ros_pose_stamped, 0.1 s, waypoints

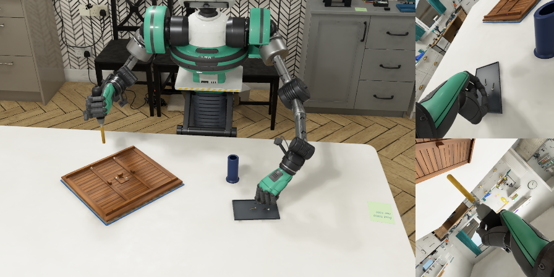R 548 -382 283, 48 -87 -4, 85 48 -24, 0, tips 36 65 102, 20 37 70, 5 35 70, -9 29 69, -21 28 68. L 643 247 18, -1 1 -100, -53 85 1, 0, tips 18 -39 106, 20 -52 108, 7 -45 64, -10 -42 57, -22 -41 52. Base. Camera 1855 156 1027, -84 -7 -53, -9 100 0
right_pose: {position: {x: 0.5478, y: -0.3820, z: 0.2835}, orientation: {x: 0.289, y: 0.661, z: -0.421, w: 0.550}}
right_gripper: {position: 0.0000}
right_thumb: {thumb_x: 0.0362, thumb_y: 0.0651, thumb_z: 0.1022}
right_index: {index_x: 0.0199, index_y: 0.0370, index_z: 0.0699}
right_middle: {middle_x: 0.0055, middle_y: 0.0350, middle_z: 0.0704}
right_ring: {ring_x: -0.0089, ring_y: 0.0293, ring_z: 0.0686}
right_little: {little_x: -0.0211, little_y: 0.0278, little_z: 0.0678}
left_pose: {position: {x: 0.6427, y: 0.2473, z: 0.0181}, orientation: {x: 0.278, y: -0.961, z: -0.004, w: 0.005}}
left_gripper: {position: 0.0000}
left_thumb: {thumb_x: 0.0176, thumb_y: -0.0391, thumb_z: 0.1060}
left_index: {index_x: 0.0195, index_y: -0.0517, index_z: 0.1076}
left_middle: {middle_x: 0.0068, middle_y: -0.0450, middle_z: 0.0639}
left_ring: {ring_x: -0.0100, ring_y: -0.0421, ring_z: 0.0567}
left_little: {little_x: -0.0217, little_y: -0.0411, little_z: 0.0518}
base: {forward: 0.0000, left: 0.0000, turn_left: 0.000}

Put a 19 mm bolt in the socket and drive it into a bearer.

right_pose: {position: {x: 0.5466, y: -0.3814, z: 0.2843}, orientation: {x: 0.292, y: 0.662, z: -0.419, w: 0.548}}
right_thumb: {thumb_x: 0.0335, thumb_y: 0.0712, thumb_z: 0.0979}
right_index: {index_x: 0.0203, index_y: 0.0450, index_z: 0.0530}
right_middle: {middle_x: 0.0052, middle_y: 0.0439, middle_z: 0.0517}
right_ring: {ring_x: -0.0108, ring_y: 0.0415, ring_z: 0.0456}
right_little: {little_x: -0.0226, little_y: 0.0399, little_z: 0.0448}
left_pose: {position: {x: 0.6420, y: 0.2476, z: 0.0205}, orientation: {x: 0.279, y: -0.960, z: -0.001, w: 0.004}}
left_thumb: {thumb_x: 0.0181, thumb_y: -0.0423, thumb_z: 0.1047}
left_index: {index_x: 0.0202, index_y: -0.0480, index_z: 0.1052}
left_middle: {middle_x: 0.0068, middle_y: -0.0451, middle_z: 0.0640}
left_ring: {ring_x: -0.0101, ring_y: -0.0423, ring_z: 0.0564}
left_little: {little_x: -0.0211, little_y: -0.0403, little_z: 0.0521}
base: {forward: -0.0003, left: 0.0005, turn_left: 0.000}
